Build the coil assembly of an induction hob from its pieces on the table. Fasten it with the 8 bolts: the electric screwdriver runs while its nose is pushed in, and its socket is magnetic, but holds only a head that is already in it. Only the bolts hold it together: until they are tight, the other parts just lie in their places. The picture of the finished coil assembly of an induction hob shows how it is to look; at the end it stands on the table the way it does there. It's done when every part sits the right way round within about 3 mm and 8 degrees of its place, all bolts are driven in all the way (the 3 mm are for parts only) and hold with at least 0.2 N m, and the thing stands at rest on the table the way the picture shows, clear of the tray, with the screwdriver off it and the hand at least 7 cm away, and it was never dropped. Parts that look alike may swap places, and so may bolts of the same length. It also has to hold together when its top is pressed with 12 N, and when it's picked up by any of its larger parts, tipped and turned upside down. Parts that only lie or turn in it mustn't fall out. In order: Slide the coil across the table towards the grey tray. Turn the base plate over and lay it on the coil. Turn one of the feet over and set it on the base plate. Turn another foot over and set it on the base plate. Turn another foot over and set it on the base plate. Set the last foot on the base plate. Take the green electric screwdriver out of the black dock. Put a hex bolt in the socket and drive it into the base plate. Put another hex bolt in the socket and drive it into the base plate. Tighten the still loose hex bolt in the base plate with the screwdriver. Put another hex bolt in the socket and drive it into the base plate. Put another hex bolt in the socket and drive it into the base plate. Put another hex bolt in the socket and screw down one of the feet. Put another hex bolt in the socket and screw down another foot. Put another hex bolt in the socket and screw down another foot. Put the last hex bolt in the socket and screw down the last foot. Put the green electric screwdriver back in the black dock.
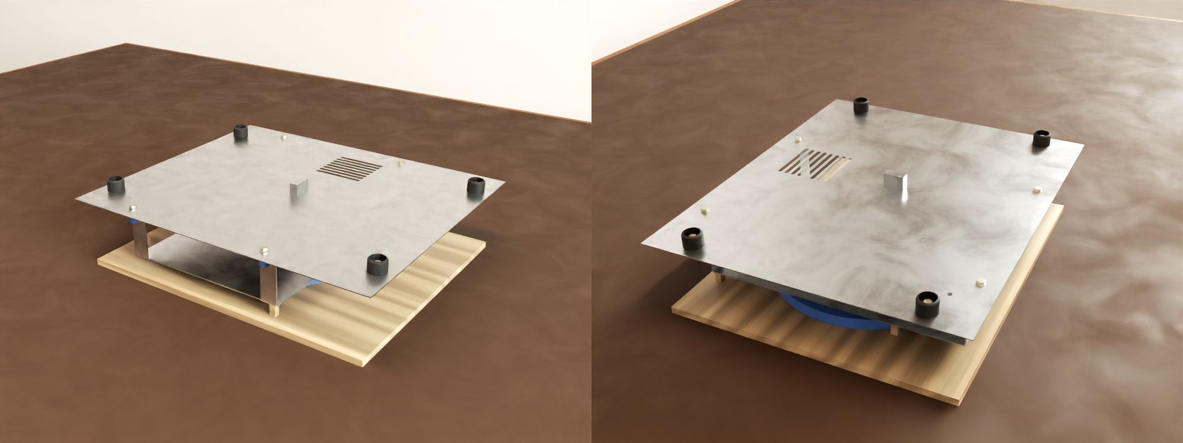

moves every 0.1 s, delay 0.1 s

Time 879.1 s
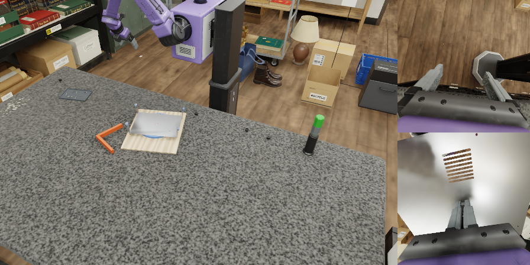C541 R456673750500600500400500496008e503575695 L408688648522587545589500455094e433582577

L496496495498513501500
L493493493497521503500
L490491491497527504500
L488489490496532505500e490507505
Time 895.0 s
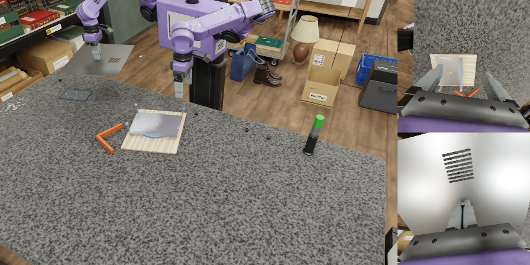C541 R387672574500600501492501400008e439577627 L491663496500600501471501404094e563598539

R528498459e491505491
R523498467e492505492
R518498474499501500500e491504494 L501499501
R512498484
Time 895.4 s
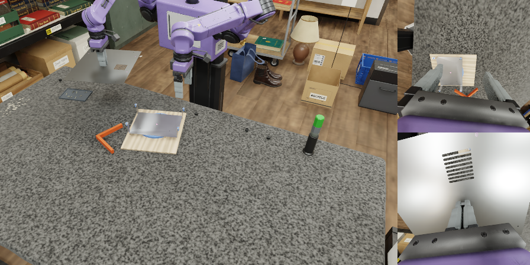C541 R397672559500600501490501401008e436579623 L491663496500600501471501404094e563598539

R506498492
hold
hold
hold
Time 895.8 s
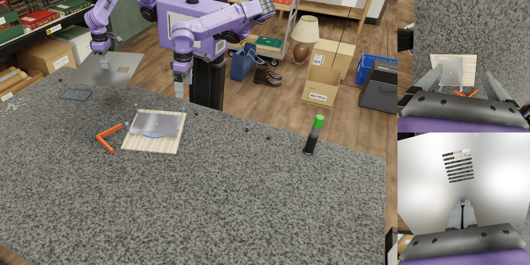C541 R400672555500600500489500401008e434580622 L491663496500600501471501404094e563598539

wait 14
R501498500
R507501496
R514505490e497503496
R523511483e496505492
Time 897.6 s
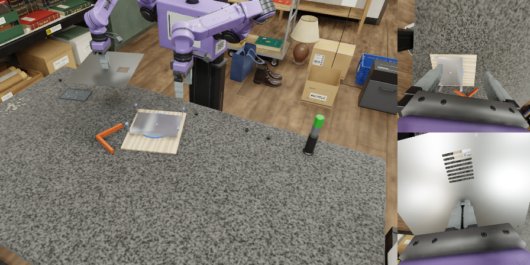C541 R400672555500600500489500401008e435580622 L491663496500600501471501404094e563598539

R531515478e495508489
R539519473e498511483
R545521470e497515480
R548522467e495518477
